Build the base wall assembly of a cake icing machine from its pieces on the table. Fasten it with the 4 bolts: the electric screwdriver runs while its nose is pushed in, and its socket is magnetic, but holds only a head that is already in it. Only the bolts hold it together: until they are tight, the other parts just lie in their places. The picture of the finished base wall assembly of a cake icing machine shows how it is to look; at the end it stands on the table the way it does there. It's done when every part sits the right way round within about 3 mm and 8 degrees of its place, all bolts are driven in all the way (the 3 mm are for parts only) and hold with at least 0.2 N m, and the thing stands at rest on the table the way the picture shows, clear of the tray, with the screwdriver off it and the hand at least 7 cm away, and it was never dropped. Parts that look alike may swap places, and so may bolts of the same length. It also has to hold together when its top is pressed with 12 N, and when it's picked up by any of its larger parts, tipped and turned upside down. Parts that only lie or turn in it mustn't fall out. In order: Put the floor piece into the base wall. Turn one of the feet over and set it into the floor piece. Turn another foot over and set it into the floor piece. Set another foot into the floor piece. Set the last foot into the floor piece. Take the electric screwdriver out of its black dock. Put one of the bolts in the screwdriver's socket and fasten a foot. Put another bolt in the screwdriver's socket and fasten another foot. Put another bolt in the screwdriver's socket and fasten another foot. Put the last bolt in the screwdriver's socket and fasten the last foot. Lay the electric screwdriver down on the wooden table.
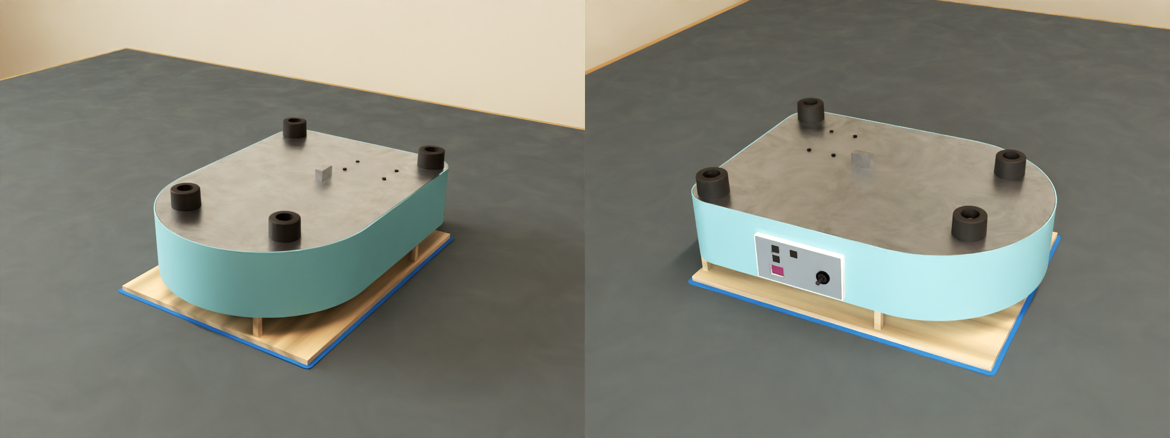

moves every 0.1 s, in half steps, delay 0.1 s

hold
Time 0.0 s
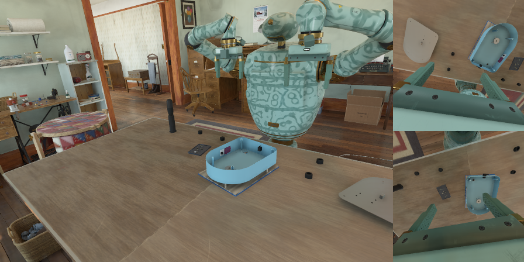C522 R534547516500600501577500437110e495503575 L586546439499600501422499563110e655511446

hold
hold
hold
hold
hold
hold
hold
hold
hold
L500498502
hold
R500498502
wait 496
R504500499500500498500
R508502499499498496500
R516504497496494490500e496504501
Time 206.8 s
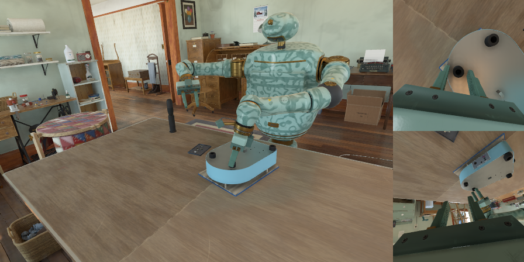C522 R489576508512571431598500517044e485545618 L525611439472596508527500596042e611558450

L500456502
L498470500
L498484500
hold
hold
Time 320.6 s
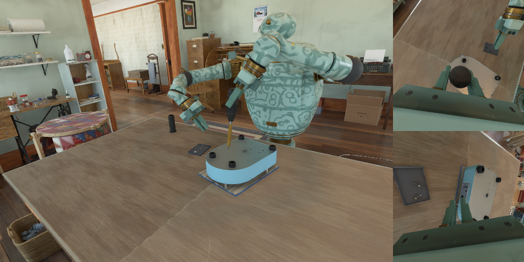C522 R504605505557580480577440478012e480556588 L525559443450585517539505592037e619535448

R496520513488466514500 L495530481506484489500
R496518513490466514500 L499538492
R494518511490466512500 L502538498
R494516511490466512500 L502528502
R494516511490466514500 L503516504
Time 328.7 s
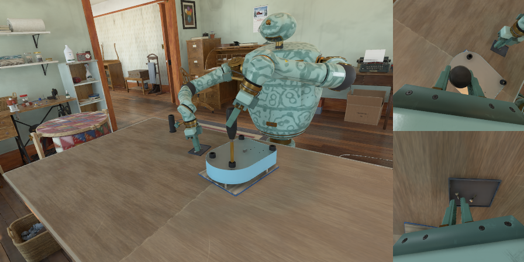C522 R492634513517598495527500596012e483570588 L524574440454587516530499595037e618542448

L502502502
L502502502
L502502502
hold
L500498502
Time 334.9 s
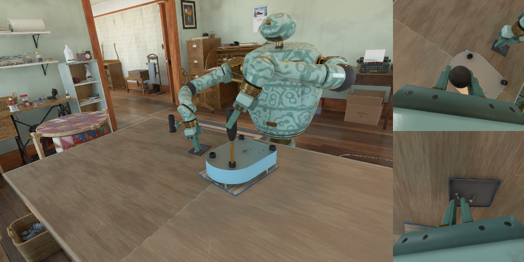C522 R492634513517598495527500596012e483570588 L524575440454587516530499595037e618543448

R500512502500496502500 L500512500
R498512502 L500514500
R498512502 L500514500
R498508500
R500506500 L500510500
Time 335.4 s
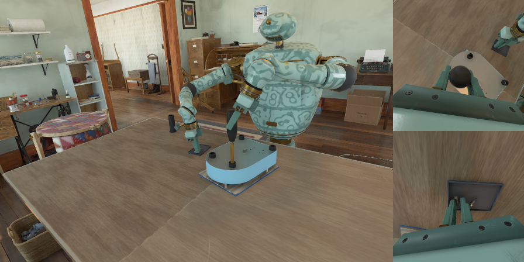C522 R492638513517598496525500597012e484572588 L524576440454587516530499595037e619543448

R500502500
hold
R500502500500500500488
L500510500500498498500
hold
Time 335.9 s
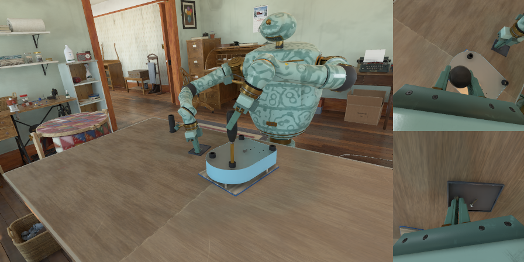C522 R492638513517599495525500597003e484572588 L524576440453587515530499595037e619543448

L500510500
hold
hold
L500510502
hold
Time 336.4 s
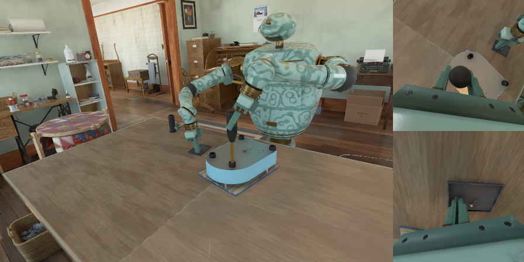C522 R492638513517599496525500597003e484572588 L524577440453587515529499596037e619543448

R500498500
R500486500 L500510500
R500474500
R500468498
R500472498
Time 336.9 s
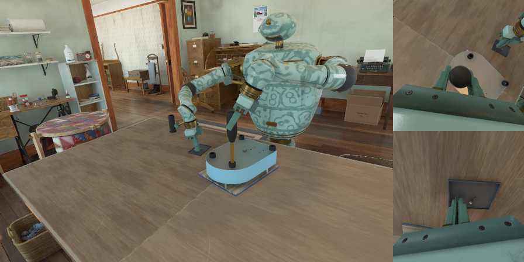C522 R491633513516599495525500597003e483570588 L524577440453587515529499596037e619543447

R500484498
R500494500
hold
hold
hold
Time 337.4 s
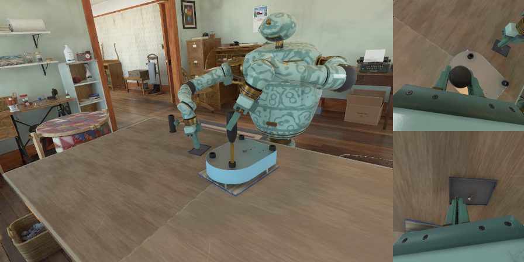C522 R491631513517599496525500597003e483569588 L524577440453587515529499596037e619543448

hold
hold
hold
hold
hold
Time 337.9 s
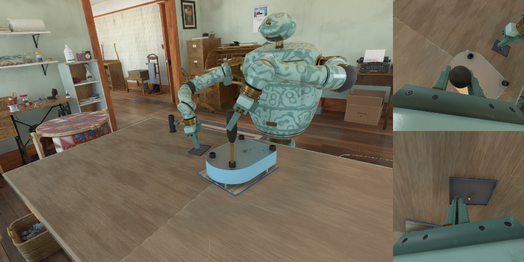C522 R491631513517599496525500597003e483569588 L524577440453587515529499596037e619543448

hold
hold
hold
hold
hold
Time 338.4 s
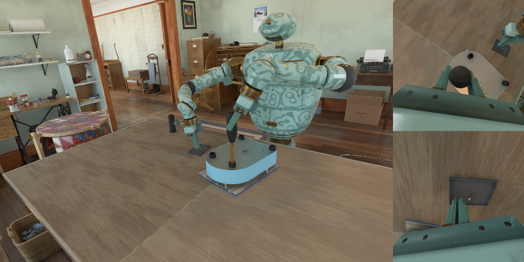C522 R491631513517599496525500597003e483569588 L524577440453587515529499596037e619543448

hold
hold
hold
hold
hold
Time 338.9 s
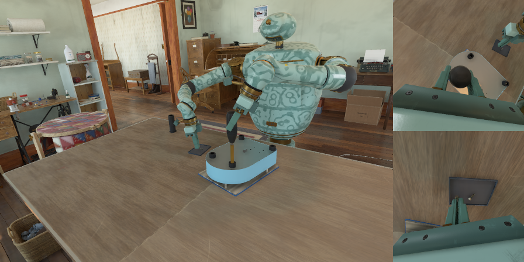C522 R491631513517599496525500597003e483569588 L524577440454587515529499596037e619543448

hold
hold
hold
hold
hold
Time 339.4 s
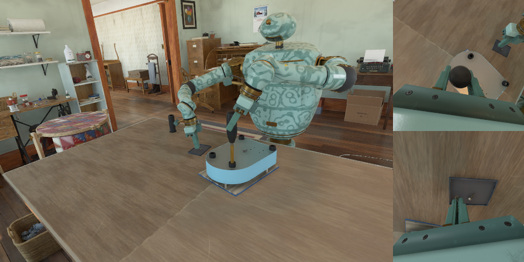C522 R491631513517599496525500597003e483569588 L524577440453587515528499596037e619543448

hold
hold
hold
hold
hold
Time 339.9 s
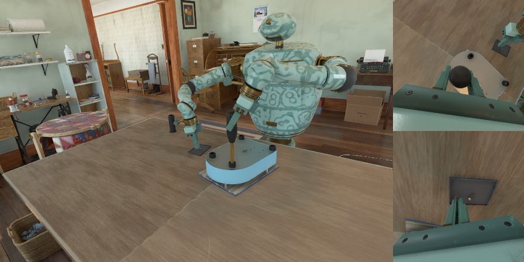C522 R491631513517599496525500597003e483569588 L524577440454587515529499596037e619543448

hold
hold
hold
hold
hold
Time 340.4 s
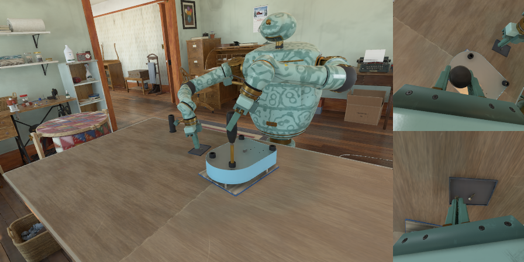C522 R491632513517599496525500597003e483569588 L524577440454587515529499596037e619543448

hold
hold
hold
hold
hold
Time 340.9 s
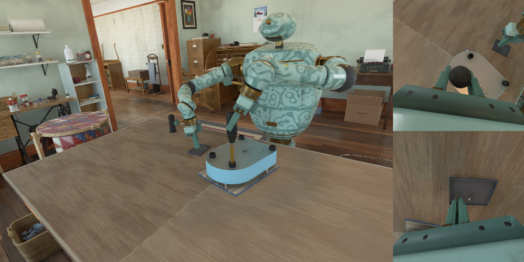C522 R491632513517599496525500597003e483569588 L524577440454587515529499596037e619543448

R502494500
R502484498 L500506502
R501470496498498502500
R507460491497494507500
R513456484494488515500 L500506502
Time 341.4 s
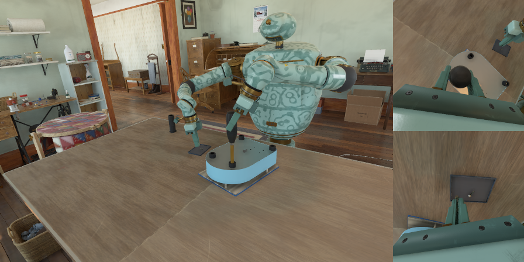C522 R492626512514599495523502597003e482567588 L524577440454587515529499596037e619543448

R520466476491484522500
R524476474490480526500
R522482472488480528500
R519480470487480531500 L502506502
R519478468488480528500
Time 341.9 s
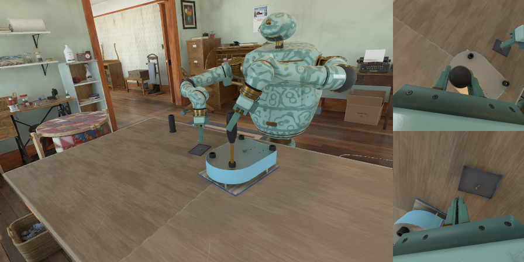C522 R497619505492599486504515599003e482565583 L524577440454587515529499596037e619543447

R521478468488480528500 L500508502
R521478468488480528500 L500508502
R519478466489480530500
R521476466488480528500
R520476464488480528500
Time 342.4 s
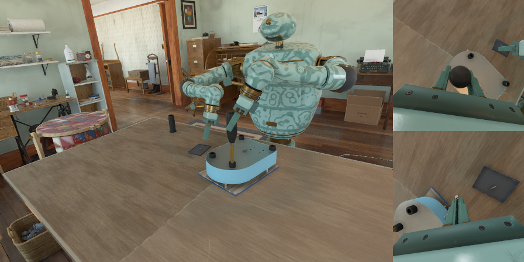C522 R503613496471592473481523596003e484565575 L524578440453587515529500596037e619543447

R519474466488480528500
R519474466488480528500
R518472464488480528500 L502508502
R518472464489480530500
R520472462489480530500
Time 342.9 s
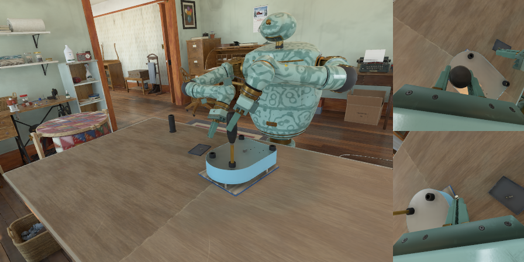C522 R507606487455578457458524587003e486565567 L524578440453587515529500596037e619543447

R522472462488480528500 L500510500
R520472462488480528500 L500510502
R520472462488480528500
R518472461487478529500
R515470459487478529500
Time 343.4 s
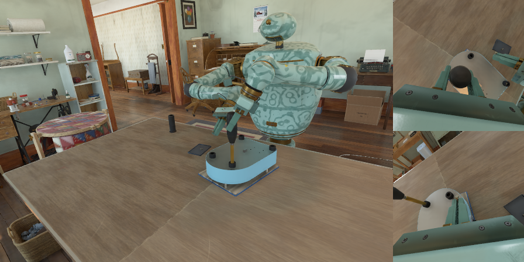C522 R513598476446559440437518575003e490565559 L524578440453587515529500596037e619544447

R517470457488480528500
R517472459488482528500
R514478465489484522500
R510484476492488515500
R506492489497494509500
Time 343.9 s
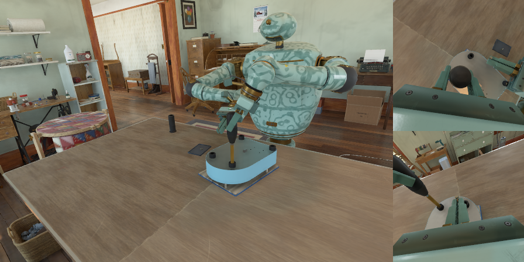C522 R517592467445541427423509563003e492563554 L524578440453587515529500596037e619544447

hold
hold
hold
hold
hold
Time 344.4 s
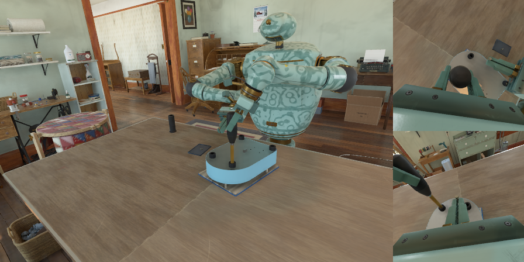C522 R517592466445540427423508563003e492563554 L524578440453587515529500596037e619544447

hold
hold
hold
hold
hold
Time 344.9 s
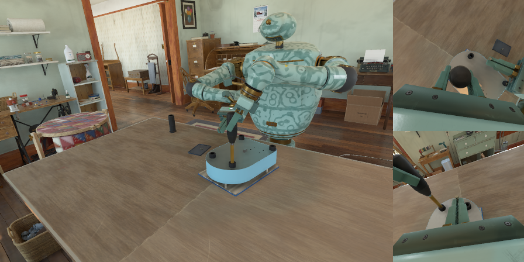C522 R517592466445541427423508563003e492563554 L524578440453587515529500596037e619544447

hold
R500498500
hold
hold
R500500500
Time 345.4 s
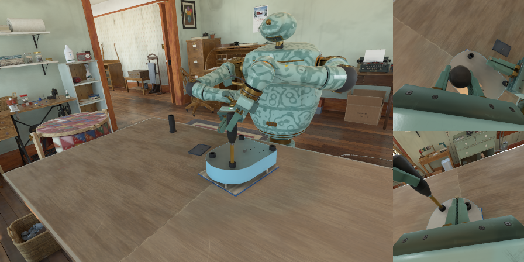C522 R517592466445541427423508563003e492563554 L524578440453587515529500596037e619544447

hold
hold
hold
hold
hold
